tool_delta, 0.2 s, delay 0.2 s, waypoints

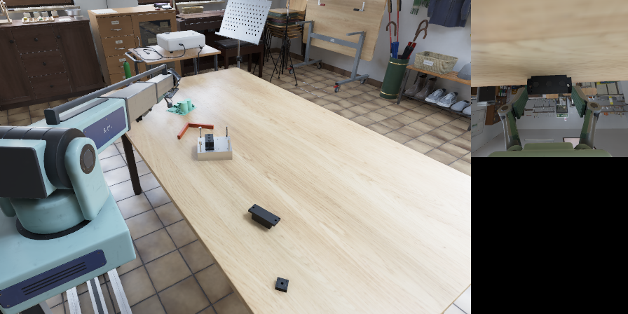R -467 633 1374, -69 61 -40, 50 0 -86, 78. Base. Camera 1428, 0 55 84, 100 -1 0

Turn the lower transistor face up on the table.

R504500506500495500500 B500501500
